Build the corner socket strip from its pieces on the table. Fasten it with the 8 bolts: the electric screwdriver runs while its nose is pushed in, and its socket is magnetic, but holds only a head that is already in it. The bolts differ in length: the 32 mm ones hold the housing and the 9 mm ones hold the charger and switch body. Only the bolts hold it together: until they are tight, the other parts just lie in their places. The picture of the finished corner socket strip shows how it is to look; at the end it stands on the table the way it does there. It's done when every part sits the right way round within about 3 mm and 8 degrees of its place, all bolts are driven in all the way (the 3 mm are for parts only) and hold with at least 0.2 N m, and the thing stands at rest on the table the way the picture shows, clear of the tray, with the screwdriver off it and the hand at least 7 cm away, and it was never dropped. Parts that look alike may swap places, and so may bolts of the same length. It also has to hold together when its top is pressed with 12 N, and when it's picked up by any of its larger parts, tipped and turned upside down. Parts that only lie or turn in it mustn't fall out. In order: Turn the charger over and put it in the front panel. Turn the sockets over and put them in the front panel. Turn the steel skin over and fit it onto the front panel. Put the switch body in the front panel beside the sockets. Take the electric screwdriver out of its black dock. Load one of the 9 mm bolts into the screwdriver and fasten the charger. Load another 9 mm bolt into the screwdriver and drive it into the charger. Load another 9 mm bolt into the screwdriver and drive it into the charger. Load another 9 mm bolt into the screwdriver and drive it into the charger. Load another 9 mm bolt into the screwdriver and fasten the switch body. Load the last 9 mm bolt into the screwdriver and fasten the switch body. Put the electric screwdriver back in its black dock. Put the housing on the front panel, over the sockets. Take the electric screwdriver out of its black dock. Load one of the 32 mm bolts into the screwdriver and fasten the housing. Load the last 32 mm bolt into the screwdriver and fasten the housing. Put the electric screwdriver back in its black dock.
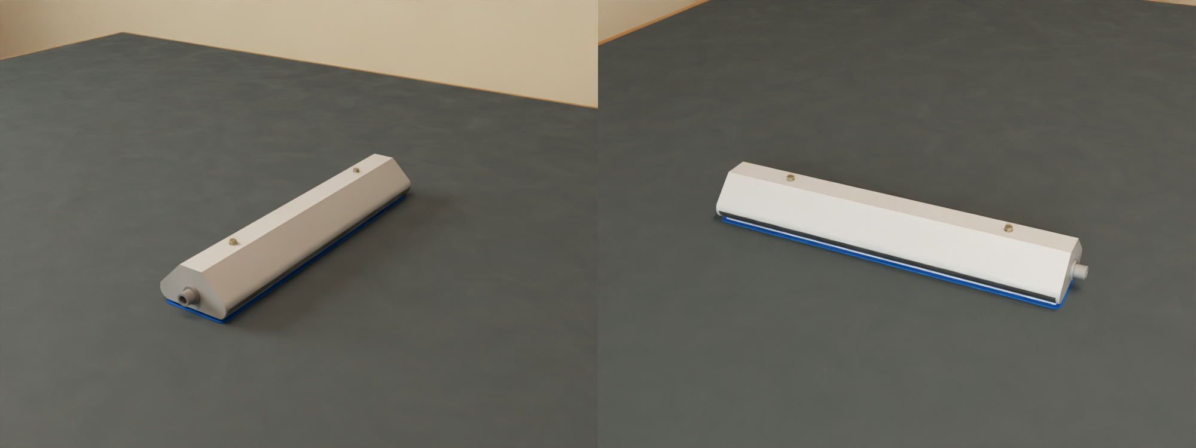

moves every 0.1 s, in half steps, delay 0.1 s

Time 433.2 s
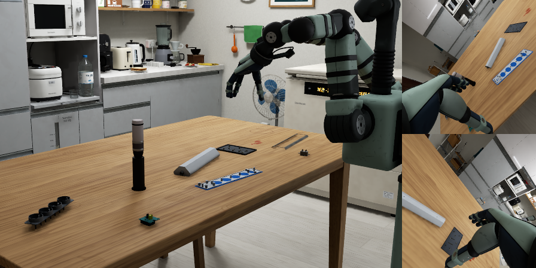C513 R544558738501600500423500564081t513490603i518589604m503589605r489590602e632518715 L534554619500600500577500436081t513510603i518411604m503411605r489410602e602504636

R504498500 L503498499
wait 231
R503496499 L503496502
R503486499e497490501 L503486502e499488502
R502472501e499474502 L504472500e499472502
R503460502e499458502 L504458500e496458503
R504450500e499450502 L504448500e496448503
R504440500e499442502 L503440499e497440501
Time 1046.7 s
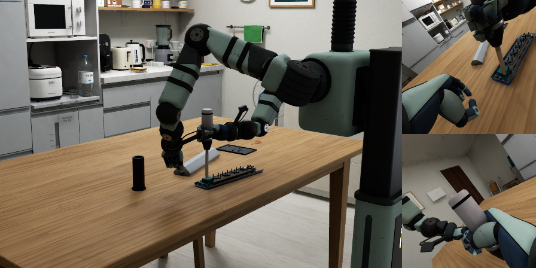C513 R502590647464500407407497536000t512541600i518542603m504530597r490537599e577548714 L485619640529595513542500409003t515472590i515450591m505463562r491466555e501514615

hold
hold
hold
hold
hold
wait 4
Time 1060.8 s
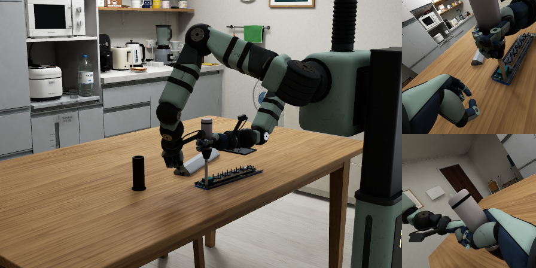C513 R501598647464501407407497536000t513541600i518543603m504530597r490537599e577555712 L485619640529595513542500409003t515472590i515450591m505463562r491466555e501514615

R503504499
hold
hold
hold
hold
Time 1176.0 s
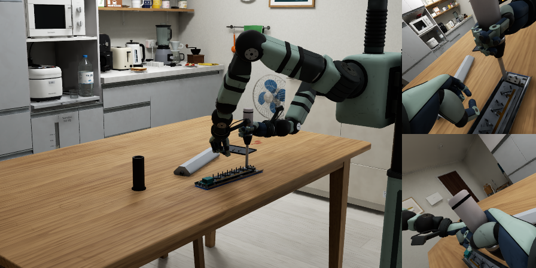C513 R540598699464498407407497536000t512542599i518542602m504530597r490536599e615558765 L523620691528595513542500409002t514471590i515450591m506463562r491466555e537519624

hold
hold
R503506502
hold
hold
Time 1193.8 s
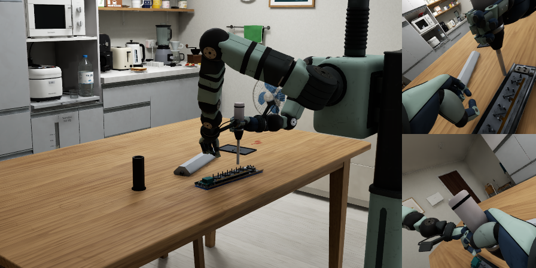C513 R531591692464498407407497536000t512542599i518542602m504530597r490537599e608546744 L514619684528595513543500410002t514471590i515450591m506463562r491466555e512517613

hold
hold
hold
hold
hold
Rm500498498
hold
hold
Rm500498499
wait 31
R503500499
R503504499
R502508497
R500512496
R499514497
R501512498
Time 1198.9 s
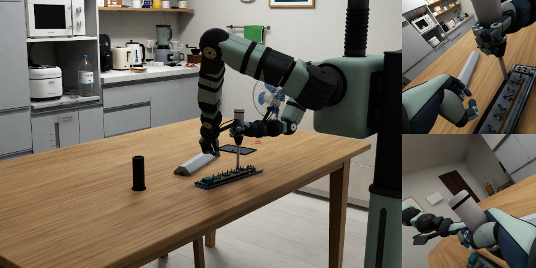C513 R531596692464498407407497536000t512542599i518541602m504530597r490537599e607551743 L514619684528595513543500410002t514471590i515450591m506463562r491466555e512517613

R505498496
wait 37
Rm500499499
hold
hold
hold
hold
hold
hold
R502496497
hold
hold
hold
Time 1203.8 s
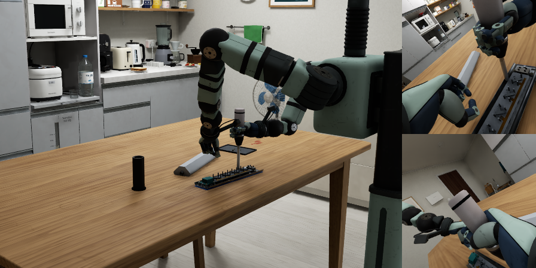C513 R531596691464498407407497536000t512542599i518541602m504530597r490537599e607551743 L514619684528595513543500410002t514471590i515450591m506463562r491466555e512517613

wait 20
Rr501498499
hold
hold
hold
R503498499r500498498
hold
Rr500499499
Rr500500501
Rr500501501
hold
Rr500498499
hold
Rr500498499
hold
Rr500499500
hold
hold
hold
hold
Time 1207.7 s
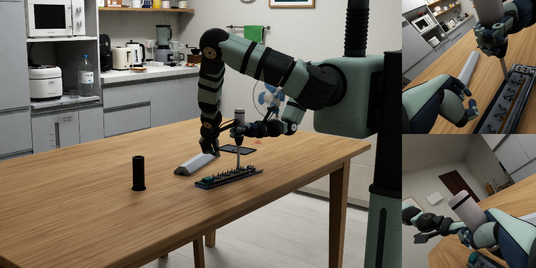C513 R531597691464498407407497536000t512542599i518541602m504530597r490537599e607551743 L514619684528595513543500410002t514471590i515450591m506463562r491466555e512517613

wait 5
R499496502r501498499
R498494503
R499490502
R503480499
R503468499
R501468498r500498499
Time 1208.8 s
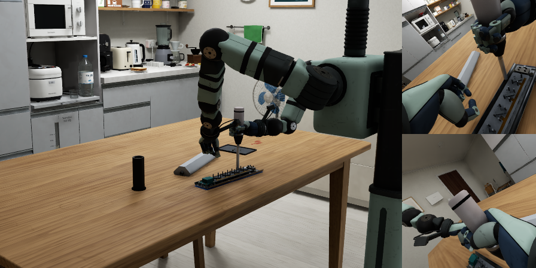C513 R531595692464498407407497536000t512542599i518541602m504530597r491537599e607549744 L514619685528595513543500410002t514471590i515450591m506463562r491466555e512517613

R501482498
hold
R503498499
hold
hold
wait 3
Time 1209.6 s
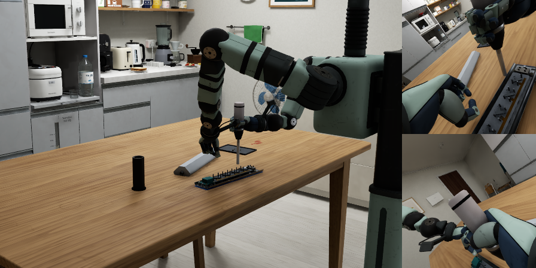C513 R531591692464498407407497536000t512542599i518541602m504530597r490537599e608546744 L514619684528595513543500410002t514471590i515450591m506463562r491466555e512517613

Rr500499500
hold
hold
hold
Rm500499500r501498499
hold
hold
hold
Rm500498499
hold
hold
hold
hold
hold
hold
hold
hold
hold
hold
hold
hold
hold
hold
hold
hold
hold
hold
Rm500498498
hold
hold
hold
hold
hold
Rm500499499
hold
hold
hold
hold
hold
hold
hold
hold
hold
hold
hold
hold
hold
hold
hold
hold
hold
Rm500499500
hold
hold
Ri498479486m500498499
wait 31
Rm500498498
R503494499 L503488499
R503488499 L503474499
R503482499m500498499 L503458499
R503478499 L502444497
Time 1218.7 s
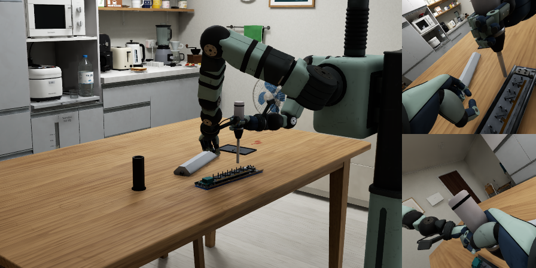C513 R531590692464498407407497536000t512542599i518541602m504530597r491537599e608545744 L514616685528595513543500410002t514471590i515450591m506463562r491466555e512516612

R504478497 L502438497
R503478499 L501438498
R501482498 L500448500
R500484500 L500460500
R501488498 L503476499
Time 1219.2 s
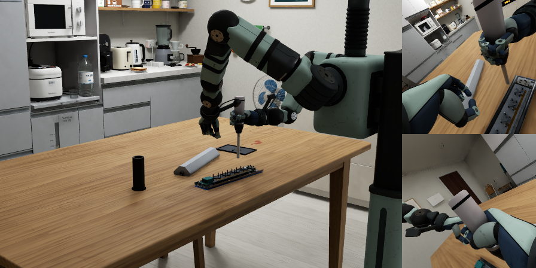C513 R531585692464498407407497536000t512542599i518541602m504530597r491537599e609541745 L513601684528595513543500410002t514471590i515450591m506463562r491466555e517505607

hold
hold
L501498498
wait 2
L503498499 B501504500
B503514500
B506526500
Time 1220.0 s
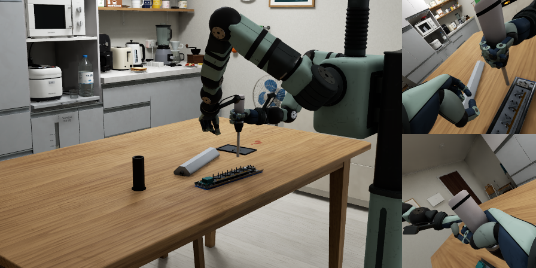C513 R531584692464498407407497536000t512542599i518541602m504530597r491537599e609540744 L513599684528595513543500410002t514471590i515450591m506463562r491466555e518503606

B509538500
B511548501
B513556501
B514561500
B515563500
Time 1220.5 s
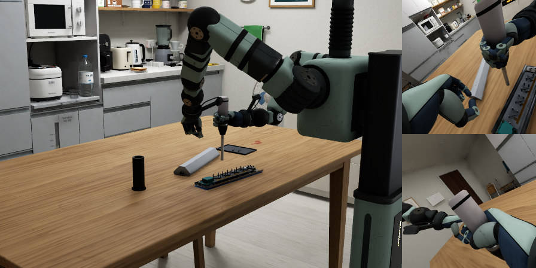C513 R513584678464498407407497536000t512542599i518541602m504530597r491537599e591540731 L496599671528595513543500410002t514471590i515450591m506463562r491466555e501503592

B514562500
B513558500
B512552500
B510544500
B508533500
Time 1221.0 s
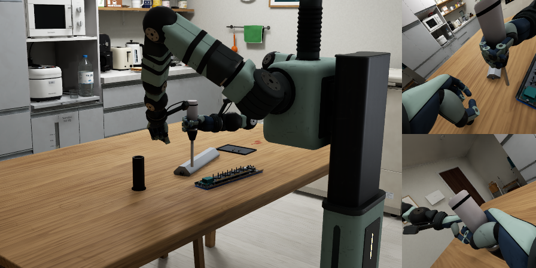C513 R487584658464498407407497536000t512542599i518541602m504530597r491537599e566540711 L470599651528595514543500410002t514471590i515450591m506463562r491466555e475503573

B505521500
B502509500
hold
hold
hold
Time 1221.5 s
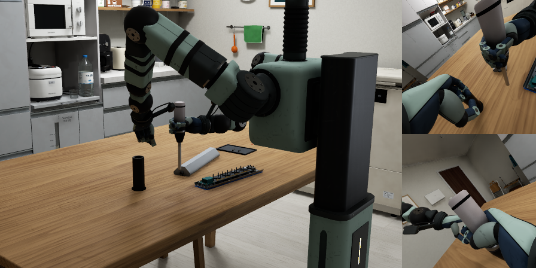C513 R480584652464498407407497536000t512542599i518541602m504530597r491537599e558540705 L462599645528595513543500410002t514471590i515450591m506463562r491466555e467503567

R497498496
hold
hold
hold
hold
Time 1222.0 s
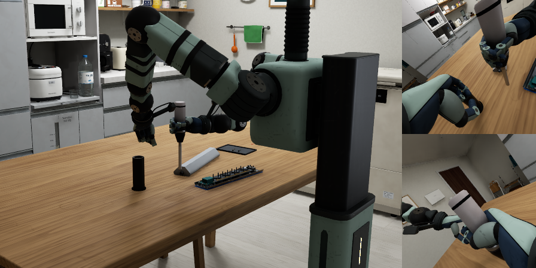C513 R480584652464498407407497536000t512542599i518541602m504530597r491537599e558540705 L462599645528595513543500410002t514471590i515450591m506463562r491466555e467503567

hold
hold
hold
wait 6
R499484497 L499490497
R497464496502504501500 L496478495
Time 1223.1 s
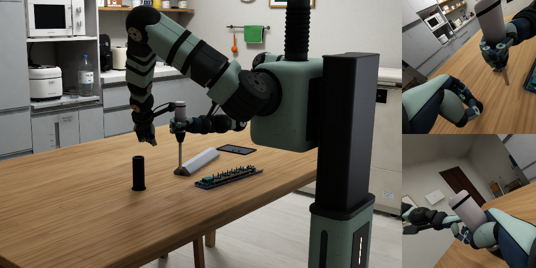C513 R480584652464498407407497536000t512542599i518541602m504530597r491537599e558540705 L463599645528595513543500410002t514471590i515450591m506463562r491466555e467503567

R490438494502508501500 L482472487500496500500
R481420494501512498500 L465478476501492498500
R472408493500516500500 L447488468502490497500
R465402492502518501500 L433498465502488497500
R450410490502518501500 L428504464502486497500
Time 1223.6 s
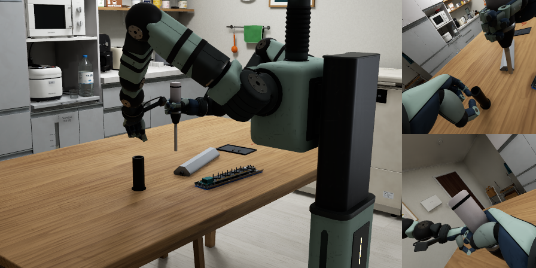C513 R474566651455497411411497545000t512542599i518541602m504530597r491537599e560528704 L453595640529594516548500412002t514471590i515450591m506463562r491466555e468502561

R432422490500518500500 L428510462502484497500
R417456488500518500500 L428510460502486497500
R409496486500520500500 L428506460503486499500
R416532487500518500500 L435506464503486499500
R431552489500516500500 L446506470501488498500
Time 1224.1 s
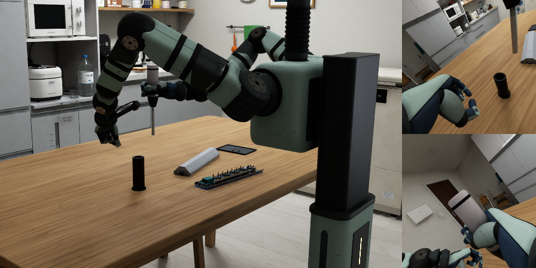C513 R453555648441497419419497559000t512542599i518541602m504530597r491537599e552518695 L434597630529593522559500419002t514471590i515450591m506463562r491466555e464507553

R453554494503514499500 L458504477501490498500
R471548498503510499500 L470502483501494498500
R489530499500506500500 L485498489500496500500
R500514500 L496498495
hold
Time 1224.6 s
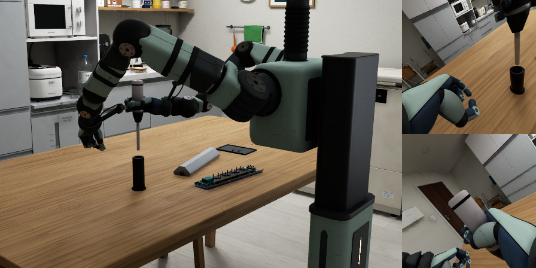C513 R443566647435497424424497566000t512542599i518541602m504530597r491537599e541530690 L424598625529593524564500423002t514471590i515450591m506463562r491466555e463511550

R504498500
hold
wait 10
R503500499
R503504499
R504506500
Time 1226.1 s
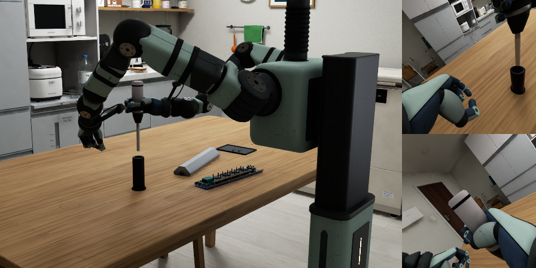C513 R443567647434497425425497566000t512542599i518541602m504530597r491537599e541530689 L424598625529593524564500424002t514471590i515450591m506463562r491466555e463511550

R503506502
R502508501
R502508501501500498500
R502508501
R503506502
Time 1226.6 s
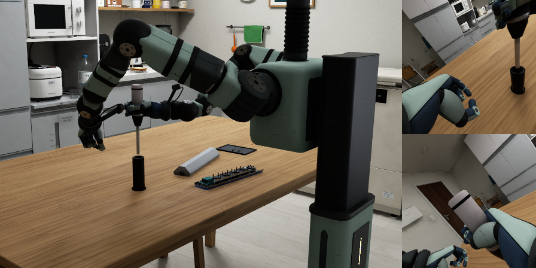C513 R442570647434497425425498566000t512542599i518541602m504530597r491537599e540532689 L424598625529593524564500424002t514471590i515450591m506463562r491466555e463511550

R504508500
R504508500
R505508498
R504508497
R503508499
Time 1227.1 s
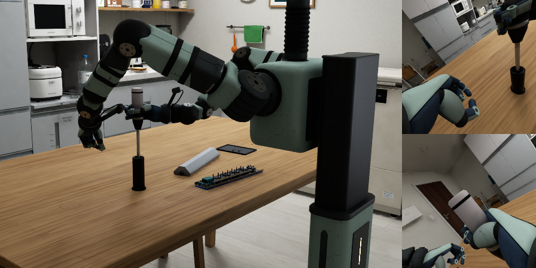C513 R442573647434497425425498566000t512542599i518541602m504530597r491537599e540534689 L424598625529593524564500424002t514471590i515450591m506463562r491466555e463511550

R504508500
R504506500
R503506499
hold
R503500499
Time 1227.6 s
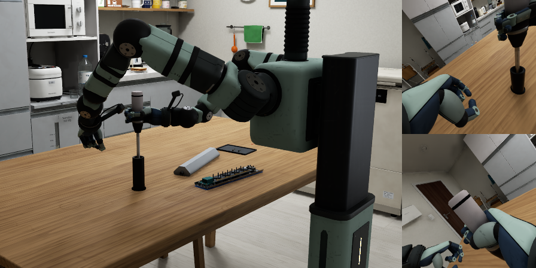C513 R442575647434497425425498566000t512542599i518541602m504530597r491537599e539537689 L424598625529593524564500424002t514471590i515450591m506463562r491466555e463511550

hold
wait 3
R504508500
R503528502
R504544500
R504552500
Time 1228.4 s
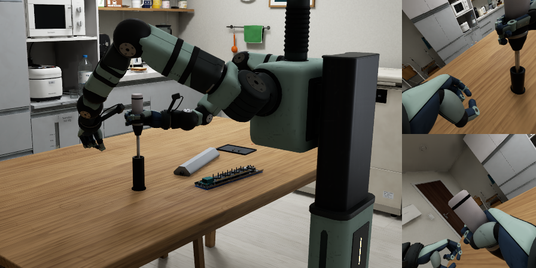C513 R442578647434497425425498566000t512542599i518541602m504530597r491537599e538539688 L424598625529593524564500424002t514471590i515450591m506463562r491466555e463511550

R506556501
R506556501
R503550502
R502540501500500500500
R503524499
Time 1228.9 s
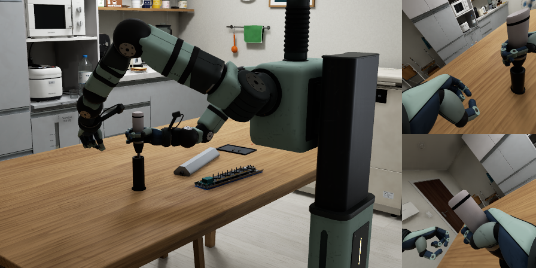C513 R442593648434497425425498566000t512542599i518541602m504530597r491536599e537552686 L424598625529593524564500424002t514471590i515450591m506463562r491466555e463511550

R504510500
hold
hold
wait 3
R503500499
R503502499
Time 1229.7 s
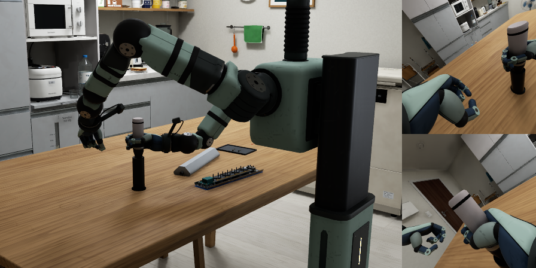C513 R442597648434497425425498566000t512542599i518541602m504530597r491536599e536556685 L424598625529593524564500424002t514471590i515450591m506463562r491466555e463511550

R503504499
R504502500
R504502500
R503502502
R503502502
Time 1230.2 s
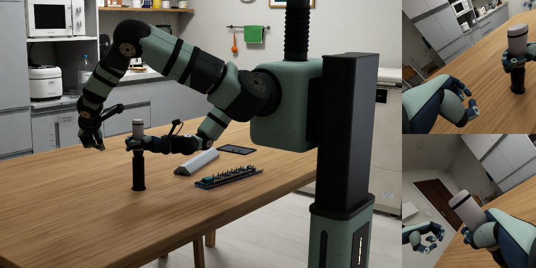C513 R442598648434497425425498566000t512542599i518541602m504530597r491536599e536557685 L424598625529593524564500424002t514471590i515450591m506463562r491466555e463511550

R503504502
R503506502
R503498502
hold
hold
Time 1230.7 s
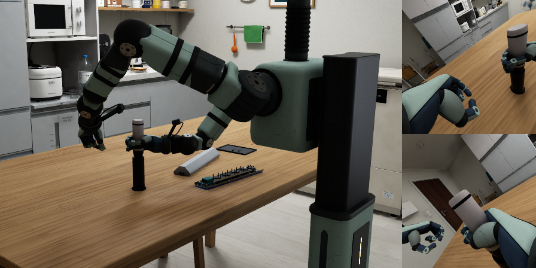C513 R442598648434497425425498566000t512542599i518541602m504530597r491536599e536557685 L424598625529593524564500424002t514471590i515450591m506463562r491466555e463511550

hold
hold
hold
R504498500499500502500t510520488i498481488
Rt505509496i499491496m500499500r500499500
Rt500499500i500501500m500501500r500501500
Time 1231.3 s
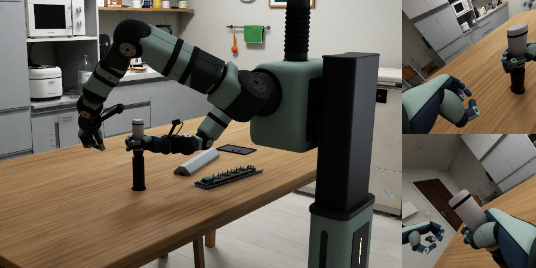C513 R442598648434497425425498566000t512542599i518541602m504530597r491536599e536557685 L424598625529593524564500424002t514471590i515450591m506463562r491466555e463511550

hold
Ri499500499r500501500
Rt500499500i499499499m500502501r500501500
Rt500498501i499499499m500503501r500502500
Rt499491502i500504500m500511503r499508501
Rt499481505i500513502m500521506r499514501
